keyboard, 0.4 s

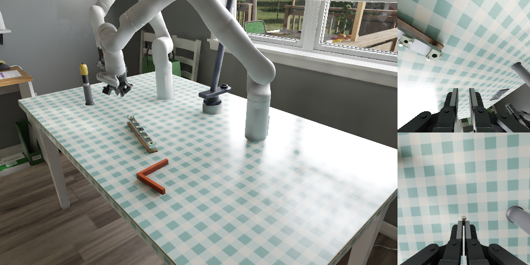R -480 432 1601, 12 99 -10, -80 4 -59, 2. L -346 414 1250, -13 81 57, -92 -31 24, 15. Camera 1339, 0 44 90, 100 1 0

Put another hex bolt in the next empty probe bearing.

R> d22 r13 s85 k1 e7 l3 x2 L> a19 r16 w17 i14 q14 l9
